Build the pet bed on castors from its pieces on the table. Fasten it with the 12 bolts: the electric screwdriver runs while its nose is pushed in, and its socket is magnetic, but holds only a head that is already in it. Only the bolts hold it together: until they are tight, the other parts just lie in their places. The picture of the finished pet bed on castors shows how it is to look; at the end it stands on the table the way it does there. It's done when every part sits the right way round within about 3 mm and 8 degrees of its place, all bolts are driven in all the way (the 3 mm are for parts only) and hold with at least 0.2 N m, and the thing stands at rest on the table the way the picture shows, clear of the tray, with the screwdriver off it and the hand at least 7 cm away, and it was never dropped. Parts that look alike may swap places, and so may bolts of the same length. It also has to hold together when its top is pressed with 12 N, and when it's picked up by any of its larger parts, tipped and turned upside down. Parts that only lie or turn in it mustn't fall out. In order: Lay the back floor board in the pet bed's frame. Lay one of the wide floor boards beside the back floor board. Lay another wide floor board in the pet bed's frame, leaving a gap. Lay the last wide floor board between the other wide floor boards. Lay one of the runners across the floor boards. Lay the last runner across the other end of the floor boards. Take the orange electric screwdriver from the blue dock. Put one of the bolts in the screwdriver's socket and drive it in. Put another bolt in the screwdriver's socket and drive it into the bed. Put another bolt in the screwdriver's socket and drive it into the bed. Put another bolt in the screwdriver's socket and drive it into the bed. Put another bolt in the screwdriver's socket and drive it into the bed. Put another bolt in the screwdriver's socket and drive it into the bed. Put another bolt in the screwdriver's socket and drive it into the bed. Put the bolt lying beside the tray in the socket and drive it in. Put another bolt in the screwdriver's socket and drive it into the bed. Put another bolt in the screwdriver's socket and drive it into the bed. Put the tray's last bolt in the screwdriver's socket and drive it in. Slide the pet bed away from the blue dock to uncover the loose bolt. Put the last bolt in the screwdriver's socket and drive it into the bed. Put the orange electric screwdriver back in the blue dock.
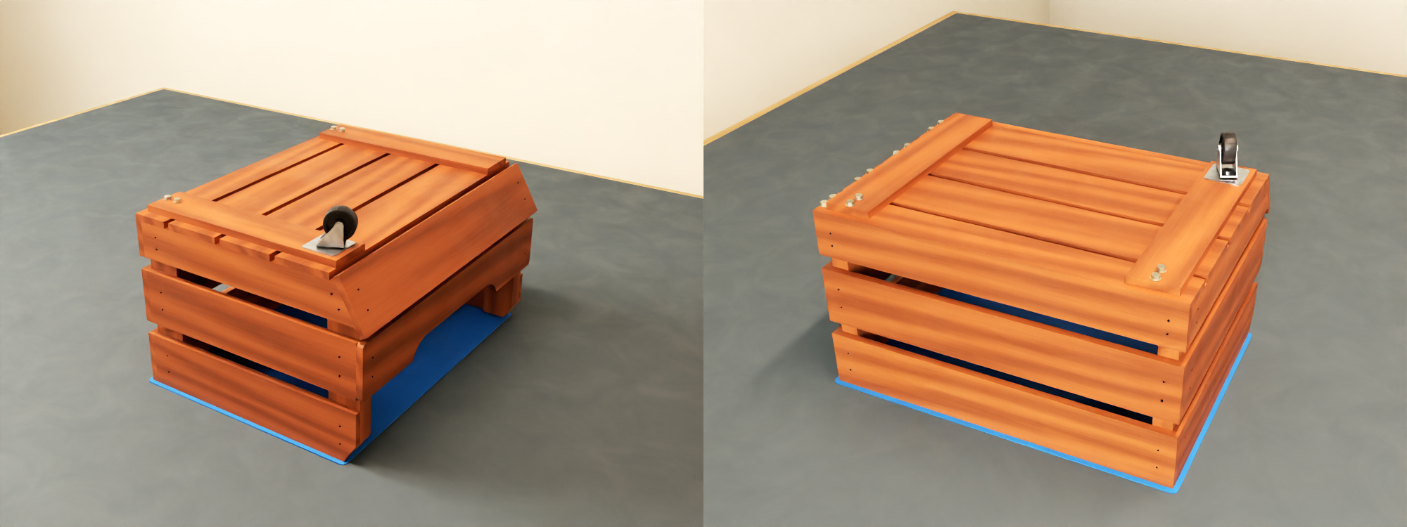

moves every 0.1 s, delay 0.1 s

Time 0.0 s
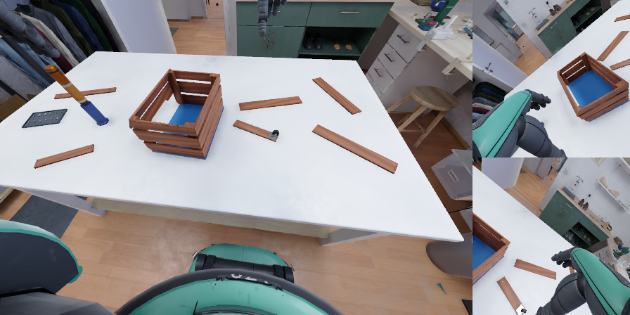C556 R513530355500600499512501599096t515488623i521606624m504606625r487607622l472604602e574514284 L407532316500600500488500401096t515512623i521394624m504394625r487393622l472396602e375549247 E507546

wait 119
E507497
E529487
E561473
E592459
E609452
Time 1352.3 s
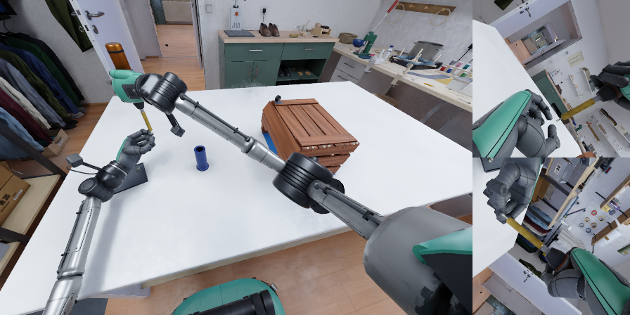C547 R431552363477511597404514475000t534564602i520539566m506538566r491534562l478532559e537571294 L435589349586480547548499412001t518465606i518441608m507456574r490460566l479461559e427603223 E486537

hold
hold
hold
Ri500508491
hold
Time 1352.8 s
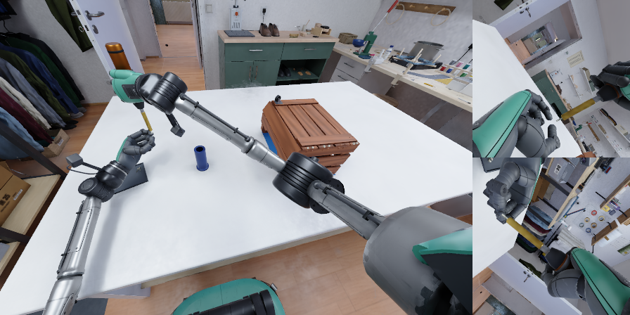C547 R431552363477511597404514475000t534564602i520539566m505538566r491534562l478532559e537571294 L435589349586480547548499412001t518465606i518441608m507456574r490460566l479461559e427603223 E486537

Rr500510492
hold
hold
Rr499510492
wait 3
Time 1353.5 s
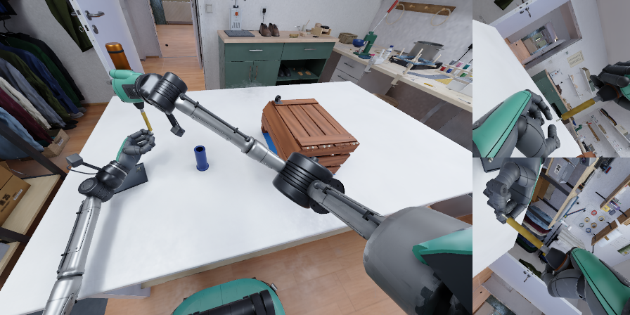C547 R431552363477511597404514475000t534564602i520539566m506538566r491534562l478532559e537571294 L435589349586480547548499412001t518465606i518441608m507456574r490460566l479461559e427603223 E486537

hold
Rr498510493
hold
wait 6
Rl500509488
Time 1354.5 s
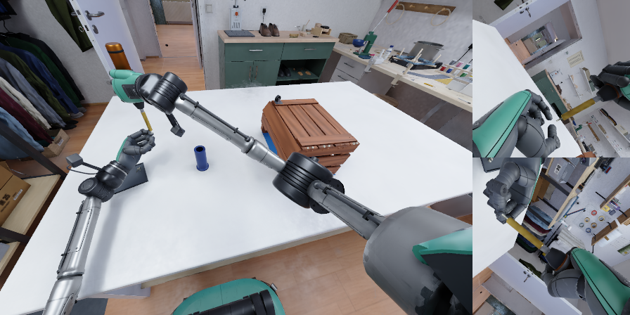C547 R431552363477511597404514475000t534564602i520539566m506538566r490534562l478532559e537571294 L435589349586480547548499412001t518465606i518441608m507456574r490460566l479461559e427603223 E486537

Ri501507490
hold
hold
hold
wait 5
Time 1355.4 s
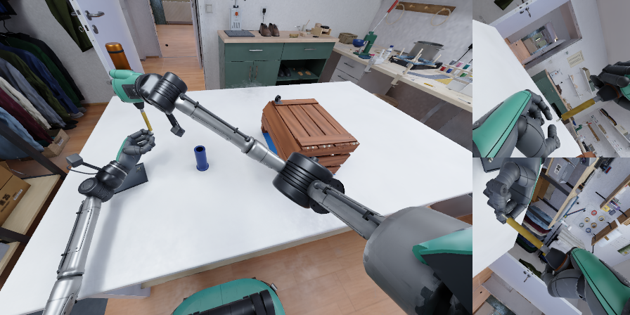C547 R431552363477511597404514475000t534564602i520539566m506537566r490534562l478532559e537571294 L435589349586480547548499412001t518465606i518441608m507456574r490460566l479461559e427603223 E486537

hold
hold
Ri500508491
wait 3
Rr499510492
Rm499510493
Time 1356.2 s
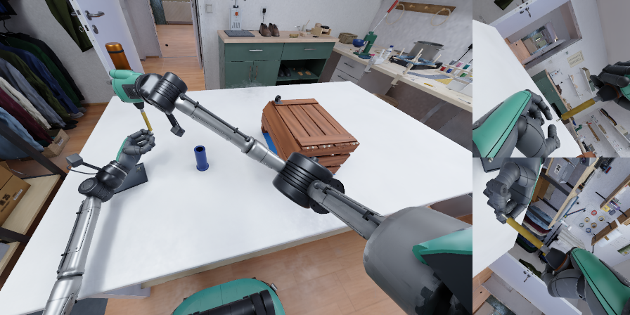C547 R431552363477511597404514475000t534564602i520539566m506538566r490534562l478532559e537571294 L435589349586480547548499412001t518465606i518441608m507456574r490460566l479461559e427603223 E486537

hold
hold
R501497499 L499501500500500501500
R503495499498500499500 L497501500500500502500
R510494500495500497500m500510493 L490499502501499507500
